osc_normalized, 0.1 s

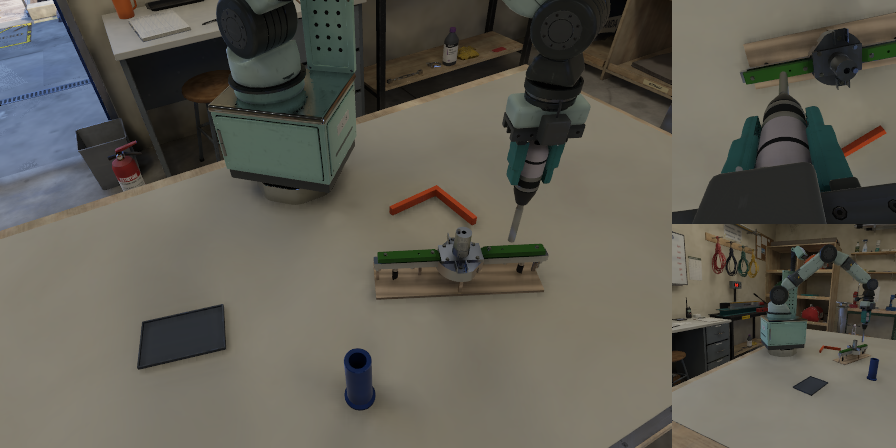R 189 495 242, 0 1 -100, 32 -95 -1, 37. Camera 799 422 670, -68 -28 -68, -32 94 -7

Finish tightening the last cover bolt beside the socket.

[0.022, -0.049, 0.004, 0.000, 0.000, 0.000, 0.43]
